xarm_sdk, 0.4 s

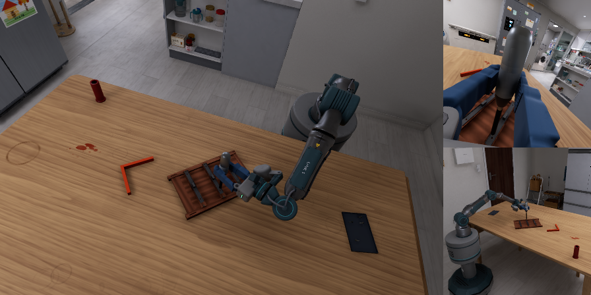R 628 -388 182, -37 -93 -1, -93 37 -1, 29. Base. Camera 1109 -304 887, -60 -12 -79, -31 95 9
arm.set_servo_cartesian([627.9, -388.1, 181.5, -141.9, -89.3, -149.8])
arm.set_gripper_position(272)
base.move(0.0, 0.0, 0.0)

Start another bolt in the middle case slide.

arm.set_servo_cartesian([628.3, -389.0, 177.2, -142.9, -89.1, -148.8])
arm.set_gripper_position(4)
